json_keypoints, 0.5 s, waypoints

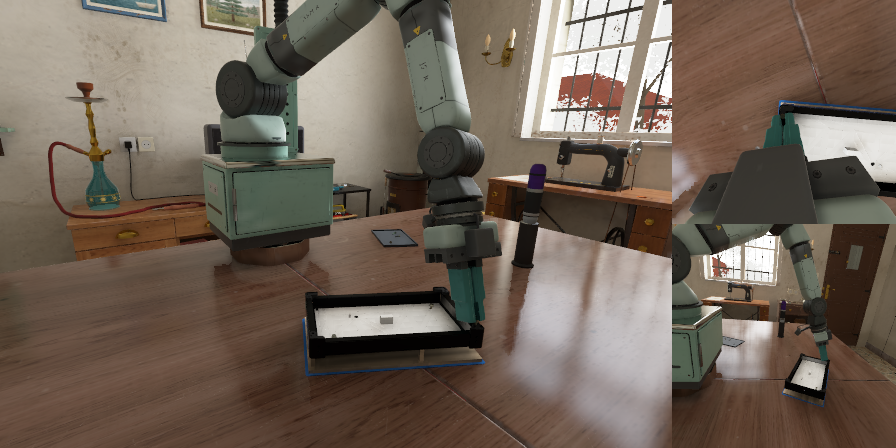R 527 78 62, 33 -7 -94, -19 -98 1, 6. Camera 793 -322 307, -81 53 -27, 54 84 2
{"arm": {"points": [488.2, 86.9, 175.4, 530.0, 91.0, 62.2, 525.0, 65.4, 62.5]}}

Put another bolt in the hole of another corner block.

{"arm": {"points": [488.2, 86.8, 178.9, 530.4, 93.9, 65.6, 524.3, 62.4, 65.9]}}
